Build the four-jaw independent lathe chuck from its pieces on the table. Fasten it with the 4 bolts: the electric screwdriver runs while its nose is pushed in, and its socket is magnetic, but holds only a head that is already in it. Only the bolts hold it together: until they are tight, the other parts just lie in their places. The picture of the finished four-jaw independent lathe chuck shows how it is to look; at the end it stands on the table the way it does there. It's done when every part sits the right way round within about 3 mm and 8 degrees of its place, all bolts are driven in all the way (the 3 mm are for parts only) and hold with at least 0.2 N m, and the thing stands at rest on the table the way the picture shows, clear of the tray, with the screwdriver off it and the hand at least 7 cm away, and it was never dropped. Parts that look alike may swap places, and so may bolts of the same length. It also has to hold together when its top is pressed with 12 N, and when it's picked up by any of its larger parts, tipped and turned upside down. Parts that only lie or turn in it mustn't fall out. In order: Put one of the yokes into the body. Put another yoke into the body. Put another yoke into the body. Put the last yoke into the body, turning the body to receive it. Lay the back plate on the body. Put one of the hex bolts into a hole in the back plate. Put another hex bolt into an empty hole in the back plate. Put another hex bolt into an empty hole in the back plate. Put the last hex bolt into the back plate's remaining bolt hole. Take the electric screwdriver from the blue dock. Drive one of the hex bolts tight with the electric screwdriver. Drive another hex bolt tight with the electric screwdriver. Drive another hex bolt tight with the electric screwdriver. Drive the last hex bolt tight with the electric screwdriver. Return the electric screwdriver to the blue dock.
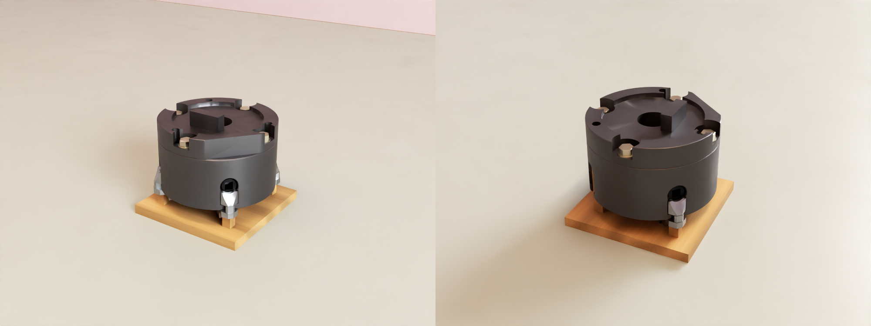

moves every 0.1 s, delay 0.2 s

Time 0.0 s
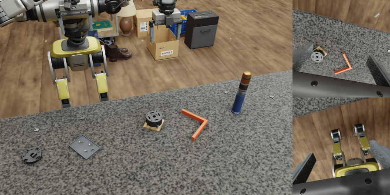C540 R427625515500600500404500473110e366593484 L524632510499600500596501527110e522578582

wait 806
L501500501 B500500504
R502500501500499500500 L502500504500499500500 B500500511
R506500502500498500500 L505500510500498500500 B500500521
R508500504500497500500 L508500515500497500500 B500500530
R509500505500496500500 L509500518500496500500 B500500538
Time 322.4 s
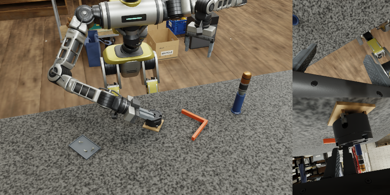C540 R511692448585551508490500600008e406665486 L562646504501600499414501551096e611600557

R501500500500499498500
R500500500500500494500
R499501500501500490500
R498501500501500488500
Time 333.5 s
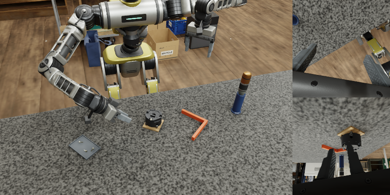C540 R483684436565573522452517586024e401650479 L562646504501600499414501551096e611600557

R455520478484482521500
R456523478485482520500
R459523478486484519500
R470522482490489514500
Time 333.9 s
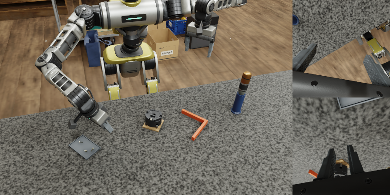C540 R461692425529595514424514563024e402642475 L562646504501600499414501551096e611600557

R485521491495495507500
R496516498498498502500
R500508500
hold
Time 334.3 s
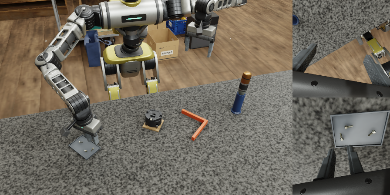C540 R450700419512599506414507551024e402642475 L562646504501600499414501551096e611600557

hold
hold
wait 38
R500501500500500500491
R500507500
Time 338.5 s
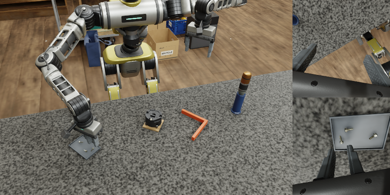C540 R450702419511599505414507550024e403643475 L562646504501600499414501551096e611600557

R500513501500501500500
R500514501
R500512500
R499507500
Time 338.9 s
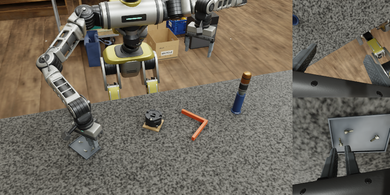C540 R450706419511599505414507551015e403645475 L562646504501600499414501551096e611600557

R499502500500500500503
hold
R500500500500500500482
hold
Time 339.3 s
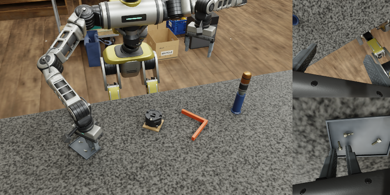C540 R450708420511599505414507551018e403645476 L562646504501600499414501551096e611600557

hold
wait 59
R500494500
R500485499
R506477503498500494500
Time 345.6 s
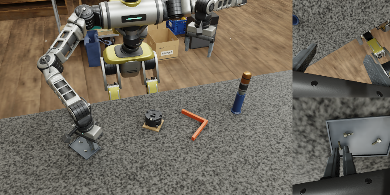C540 R450708420511599505414507551008e403645476 L562646504501600499414501551096e611600557

R516473509496499485500
R523473515494499477500
R529474518494500471500
R532477519496501469500
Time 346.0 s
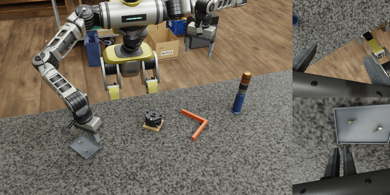C540 R454698422525597501416522549008e398643477 L562646504501600499414501551096e611600557

R533478519499503469500
R533479519501506469500
R533480518503508470500
R531481518506510471500
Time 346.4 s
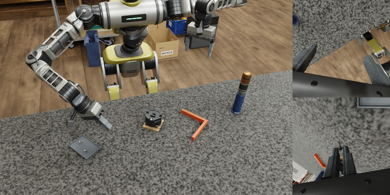C540 R468688430564576495436558550008e387647487 L562646504501600499414501551096e611600557

R529482519508511472500
R527484519510513473500
R528487518512514475500
R527490517514515477500
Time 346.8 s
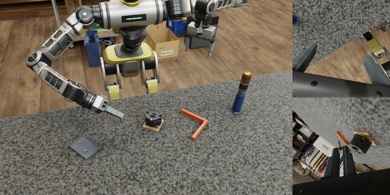C540 R481680438589544488473572563008e383654495 L562646504501600499414501551096e611600557

R525492517515517479500
R521495515514515483500e500509509
R516498511511512488500
R513499507509510492500
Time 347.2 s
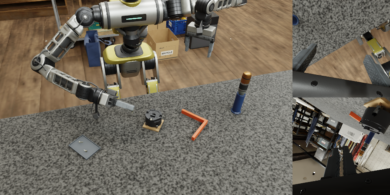C540 R493676446594516470516558580008e383662504 L562646505501600499414501551096e611600557

R513498507509508493500
R513498508510509492500e502473472
R514502510513513492500
R516507512516516493500
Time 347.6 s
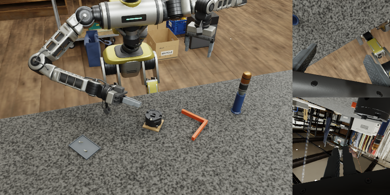C540 R500675449591509459533543584008e383655496 L562646504501600499414501551096e611600557

R518511514519518494500
R520513515521519496500
R519515516521519498500
R517517516520518501500
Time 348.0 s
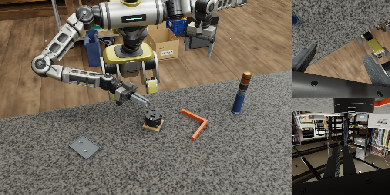C540 R506678454581512442555519581008e389655490 L562646504501600499414501551096e611600557

R512518512514513502500
R507517505507507501500
R503512501
R501505500
